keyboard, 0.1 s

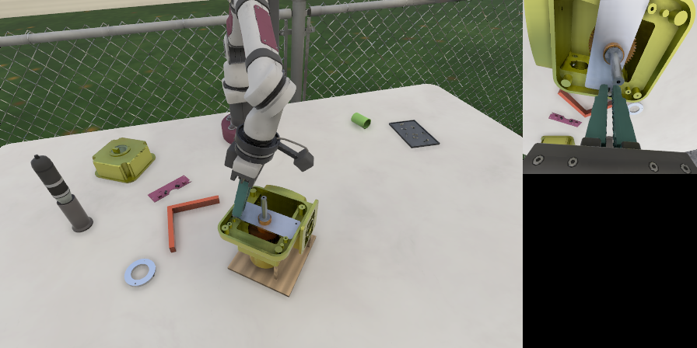R -57 413 382, -26 97 1, -30 -7 -95, 6. Camera 561, -2 65 76, 100 4 0

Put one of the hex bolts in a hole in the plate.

> s1 x6
